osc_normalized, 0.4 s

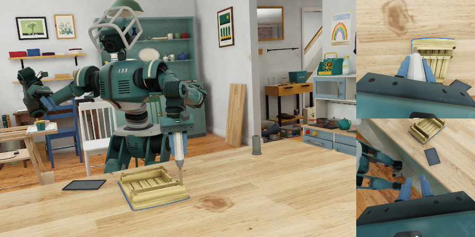R 375 -173 303, 0 64 -77, 97 17 15, 24. L 516 511 163, 0 0 -100, 50 -86 0, 30. Base. Camera 1465 946 447, -90 -41 -16, -40 91 -8

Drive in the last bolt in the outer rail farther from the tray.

[0.000, 0.000, 0.000, 0.000, 0.000, 0.000, 0.57, -0.001, -0.002, -0.013, 0.000, 0.000, 0.000, 1.00, 0.000, 0.000, 0.000]
